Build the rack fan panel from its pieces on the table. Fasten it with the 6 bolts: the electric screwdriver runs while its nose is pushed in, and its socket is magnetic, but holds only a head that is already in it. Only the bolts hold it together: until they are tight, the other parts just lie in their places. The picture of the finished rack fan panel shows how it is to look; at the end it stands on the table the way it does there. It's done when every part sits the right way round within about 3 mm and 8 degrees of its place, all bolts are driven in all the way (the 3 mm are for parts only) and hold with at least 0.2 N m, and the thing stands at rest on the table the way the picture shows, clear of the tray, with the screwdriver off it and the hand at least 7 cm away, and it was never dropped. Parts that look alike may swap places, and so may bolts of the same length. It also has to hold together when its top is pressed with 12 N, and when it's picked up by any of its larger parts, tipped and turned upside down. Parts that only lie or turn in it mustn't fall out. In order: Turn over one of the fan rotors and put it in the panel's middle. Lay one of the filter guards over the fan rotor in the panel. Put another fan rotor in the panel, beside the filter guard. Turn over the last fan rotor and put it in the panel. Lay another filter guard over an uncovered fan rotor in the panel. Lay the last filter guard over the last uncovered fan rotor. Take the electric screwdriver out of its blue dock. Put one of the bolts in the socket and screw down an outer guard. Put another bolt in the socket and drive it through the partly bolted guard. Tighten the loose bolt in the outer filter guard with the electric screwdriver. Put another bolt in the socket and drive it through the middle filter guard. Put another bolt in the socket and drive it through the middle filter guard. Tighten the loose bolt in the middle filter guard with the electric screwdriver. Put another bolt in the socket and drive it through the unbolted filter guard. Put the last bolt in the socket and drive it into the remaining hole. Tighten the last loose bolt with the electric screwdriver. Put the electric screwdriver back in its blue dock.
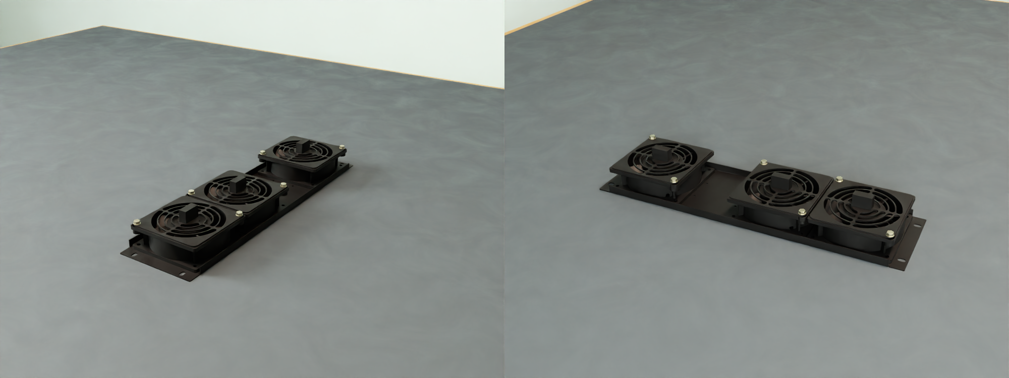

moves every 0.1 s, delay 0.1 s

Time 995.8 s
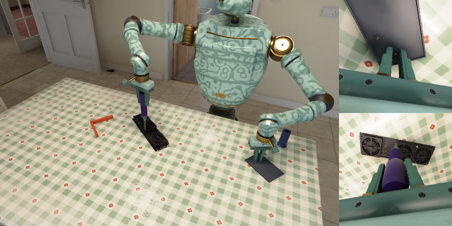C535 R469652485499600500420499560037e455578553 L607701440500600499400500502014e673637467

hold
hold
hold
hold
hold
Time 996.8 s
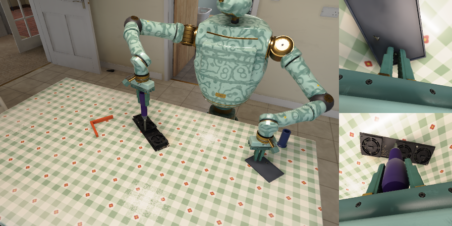C535 R469652485499600500420499560037e455578553 L607701440500600499400500502009e673637467

L501500500500500500497
hold
hold
hold
hold
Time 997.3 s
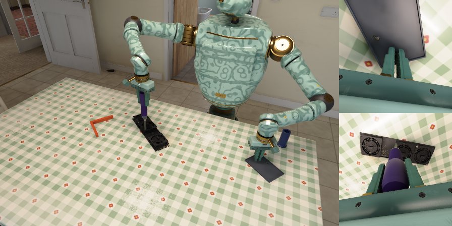C535 R469652485499600500420499560037e455578553 L608701440500600499400500502006e673637467

hold
hold
hold
hold
hold
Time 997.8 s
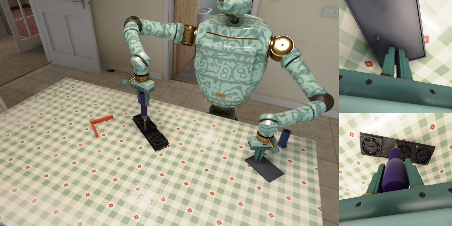C535 R469652485499600500420499560037e455578553 L608701440500600499400500502006e673637467

hold
hold
hold
hold
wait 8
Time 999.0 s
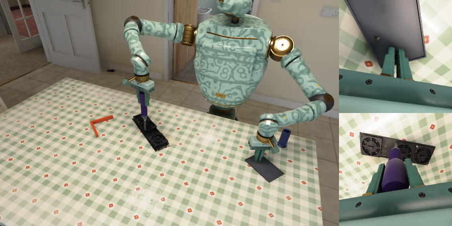C535 R469652485499600500420499560037e455578553 L608701440500600499400500502006e673637467

hold
hold
hold
hold
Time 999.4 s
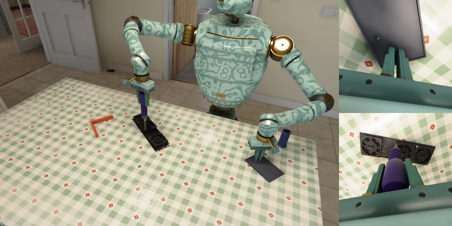C535 R469652485499600500420499560037e455578553 L608701440500600499400500502006e673637467

hold
hold
hold
hold
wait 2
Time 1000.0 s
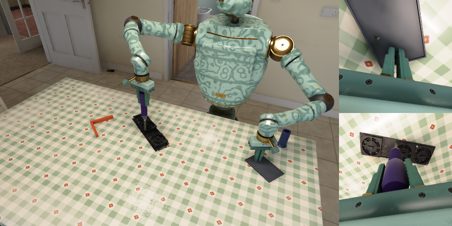C535 R469652485499600500420499560037e455578553 L608701440500600499400500502006e673637467

hold
hold
hold
hold
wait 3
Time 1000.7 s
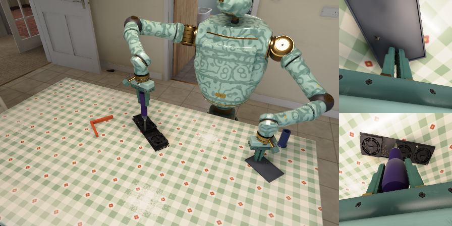C535 R469652485499600500420499560037e455578553 L608701440500600499400500502006e673637467

hold
hold
hold
hold
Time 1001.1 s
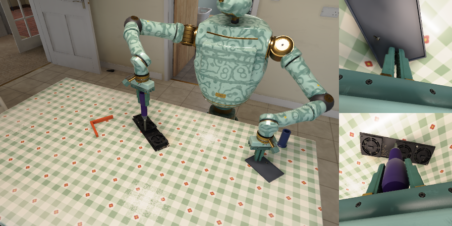C535 R469652485499600500420499560037e455578553 L608701440500600499400500502006e673637467

R500500501
R499500501 L501499499
R498500501 L502499497
R498500502 L502499495
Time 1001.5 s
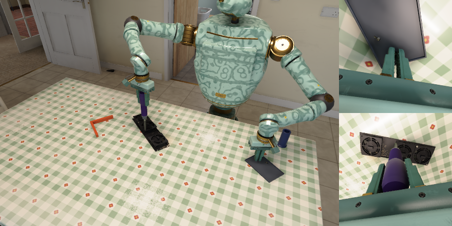C535 R469652486500600499420500560037e455578554 L608701439500600499400500502006e673636467

R498500502 L502499496500500500507
L501499498
R498500501
R498500501
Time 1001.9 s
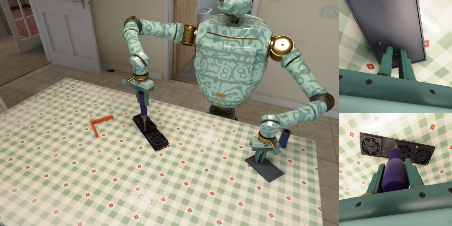C535 R468652486500600499420501560037e454578554 L609700438500600499400500502013e673636467

R497500501
hold
L500498501
L500495501
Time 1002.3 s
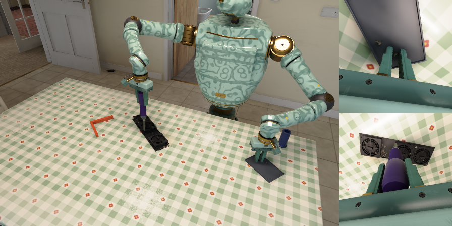C535 R468652486500600499420500560037e454578554 L609700438500600499400500502013e673636467

L500493501
L500494504
R500500501 L500496507
L500498508
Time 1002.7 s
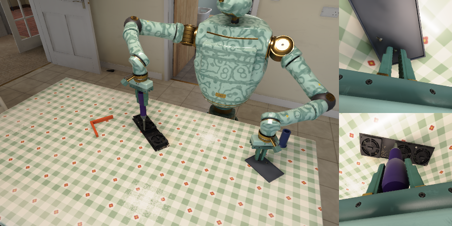C535 R468652486500600499420500560037e454578554 L608698440500600499400500502013e674635467

L500499506
L500499503
hold
L500500501
hold
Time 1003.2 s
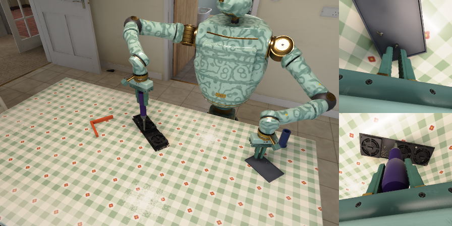C535 R468652486499600499420500560037e454578554 L608698441500600499400500502013e675635467

hold
hold
L500499500
hold
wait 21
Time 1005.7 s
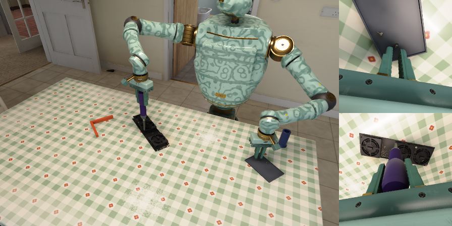C535 R468652486499600499420500560037e454578554 L608698441500600499400500502013e675635467

hold
hold
hold
hold
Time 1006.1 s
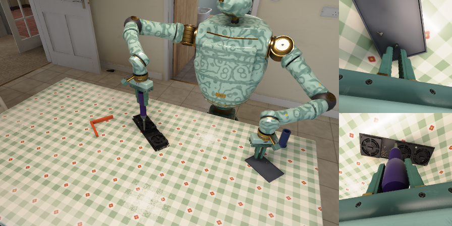C535 R468652486499600499420500560037e454578554 L608698441500600499400500502013e675635467

hold
hold
hold
hold
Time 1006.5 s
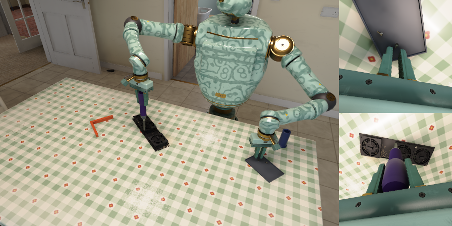C535 R468652486499600500420500560037e454578554 L608698441500600499400500502013e675635467

hold
hold
hold
hold
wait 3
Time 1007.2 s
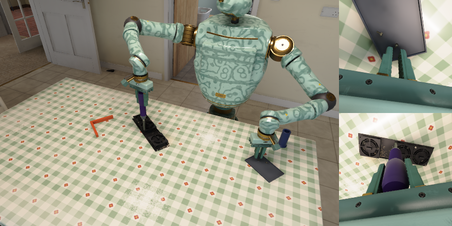C535 R468652486499600500420499560037e455578554 L608698441500600499400500502013e675635467

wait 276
L501500501500500501497
R500498501 L501500501500502501496
R500498502 L501501501500505500509
R499498502 L501502501500508500500
L501503501500510500500e500504504
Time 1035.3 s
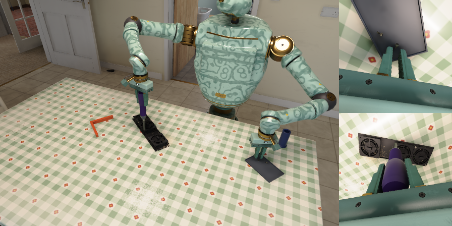C535 R467652486499600500420499560037e454578554 L609698442500600499400500509012e675635467

Re499503501 L501503500500508500497
L501504501500505500500
L501504500
L501502500
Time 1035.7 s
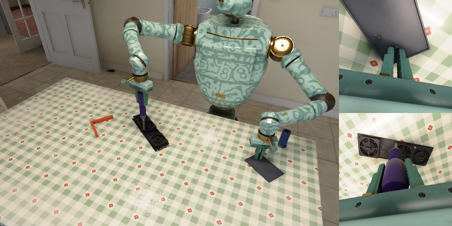C535 R467652486499600500420499560037e454579555 L609700442500600500402500517008e675637468

L500501501
hold
hold
hold
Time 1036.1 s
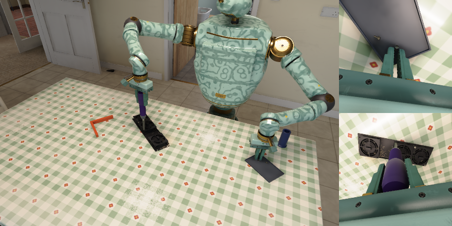C535 R467652486499600500420499560037e454579555 L609701441500600500402500517008e675637468

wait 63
R501498500
hold
R501499500 L501500500500500501497
R502499500
R502499499
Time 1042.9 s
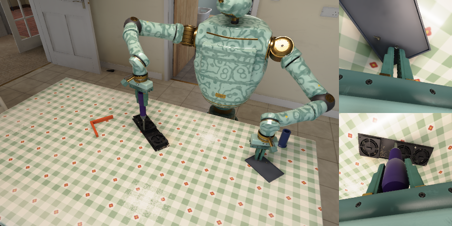C535 R468652486499600500420499560037e454579554 L609701441499600500402499517002e675637468

R501499500 L500500501
R499499503
R499499502
R499499499 L500500501500500500496
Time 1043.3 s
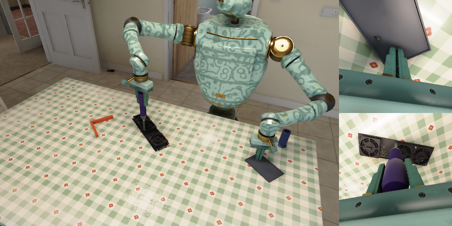C535 R467653486499600500420499560037e454579555 L609701442499600499402499517002e675637468

hold
R502499501
L500500500500500500509
R499499501
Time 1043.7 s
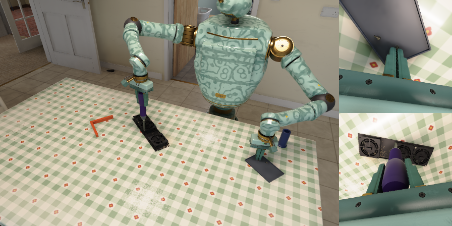C535 R468653486498600499420499560037e454579554 L609701442499600499401499517002e675637468

hold
R500499500 L500500500500500500509
hold
hold
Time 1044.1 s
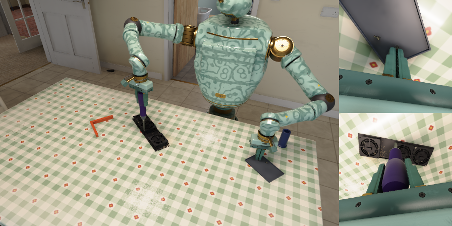C535 R467653486499600500420499560037e454579554 L609701442499600500402499517003e675637468

hold
hold
hold
hold
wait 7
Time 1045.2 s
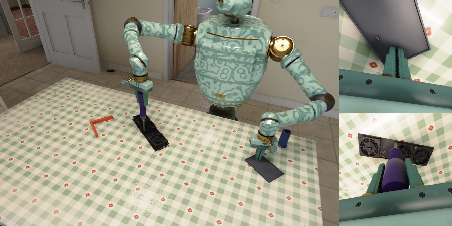C535 R467653486499600500420499560037e454579554 L609701442499600500402499517003e675637468

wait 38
R501501501
R500502501
R500503501
R500503500
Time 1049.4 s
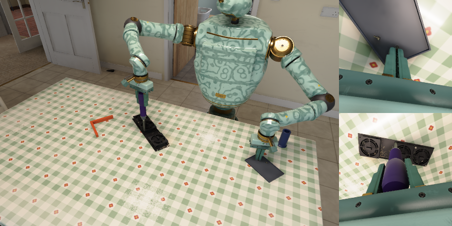C535 R468653486499600499420499560037e454580554 L609701442499600500402499517003e675637468

hold
hold
hold
hold
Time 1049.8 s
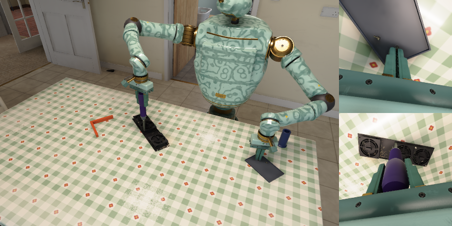C535 R468653486499600500420499560037e454580554 L609701442499600499402499517003e675637468

R500502501
hold
hold
hold
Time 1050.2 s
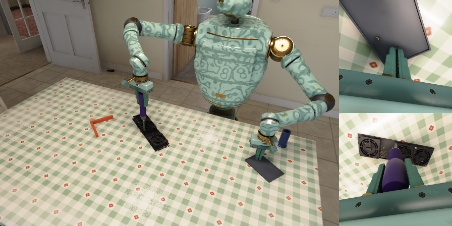C535 R468653486499600500420499560037e454580554 L609701442499600499402499517003e675637468

R500502500
hold
hold
R500502501
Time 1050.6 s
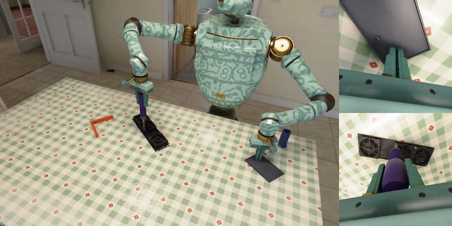C535 R468653486499600500420499560037e454580554 L609701442499600500402499517003e675637468

hold
hold
R500502500
hold
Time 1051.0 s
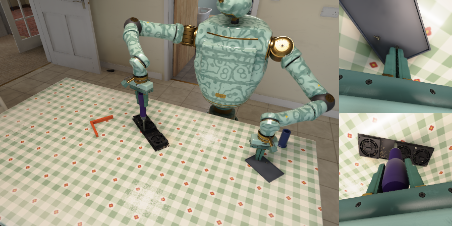C535 R468654486499600500420499560037e454580554 L609701442499600499402499517003e675637468

R500502501
hold
hold
hold
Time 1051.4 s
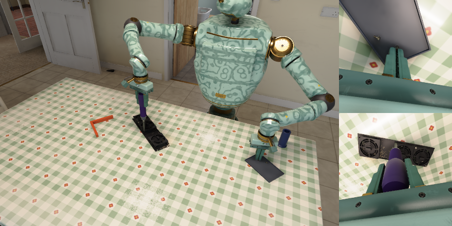C535 R468654486499600500420499560037e454580554 L609701442499600500402499517003e675637468

hold
hold
R500502500
hold
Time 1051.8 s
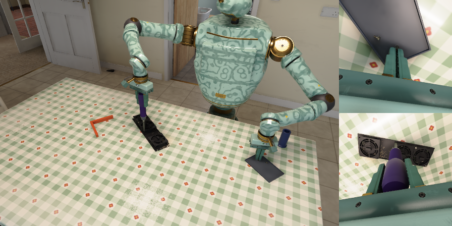C535 R467654486499600500420499560037e454580554 L609701442499600500402499517003e675637468

R500502501
R500502501
hold
hold
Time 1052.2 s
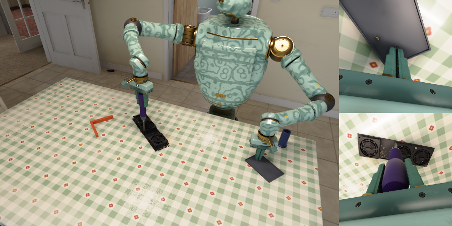C535 R467654486499600500420499560037e454580554 L609701442499600500402499517003e675637468

hold
hold
hold
hold
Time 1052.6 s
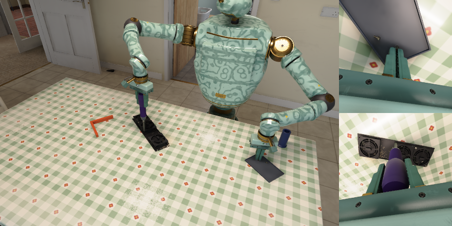C535 R467654486499600500420499560037e454580554 L609701442499600500402499517003e675637468

hold
hold
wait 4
R500500501
R500499501
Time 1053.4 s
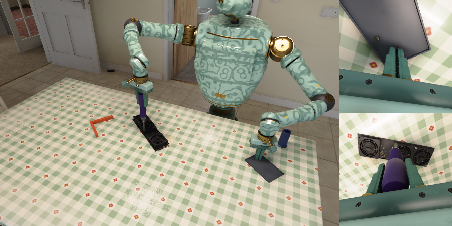C535 R467654486499600500420499560037e454580554 L609701442499600500402499517003e675637468

R500498501
hold
hold
hold
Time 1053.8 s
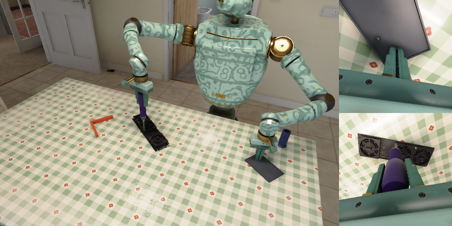C535 R467653486499600499420500560037e454580554 L609701442499600500401499517003e675637468

hold
hold
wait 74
R501499500
R504499498502500502500
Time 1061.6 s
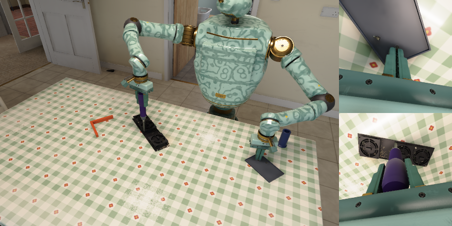C535 R468653486498600500420499560037e454580554 L609701441499600499402499517003e675637468

R507499495504500505500
R512500491506500508500
R516501488508500510500
R518502486509500512500
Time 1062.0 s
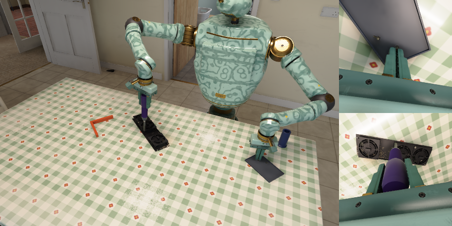C535 R473654481485598511421482559037e459576542 L609701442499600500401499517003e675637468

R519504486509500512500e525497457
R520505486509500512500
R519507486509500512500e530506460
R517507487508500511500e527512466
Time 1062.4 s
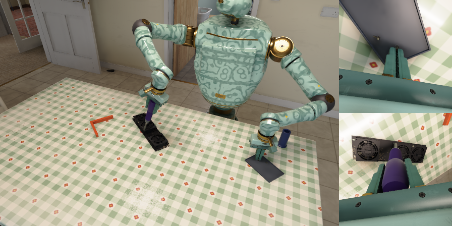C535 R480656476468592524427460555037e472576523 L609701441499600500402499517003e675637468

R515506489507499509500
R510505493505499506500 L500500501
R507501495502500503500
R504496498
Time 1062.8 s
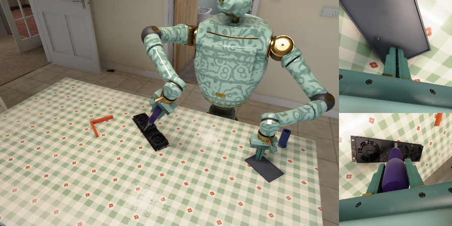C535 R485658472459586531431449551037e481579514 L609701441499600500402499517003e675637469

R503490499
R502480500
R500475508499500498500
R493477524495500493500e469485533
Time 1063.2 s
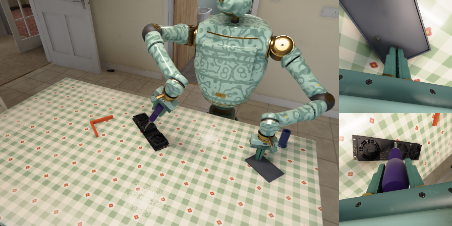C535 R486651473460587530431450552037e480574516 L609701441499600500402499517003e675637469

R488483537491500488500
R485489544489501486500
R486492546490501485500
R486491546490500485500
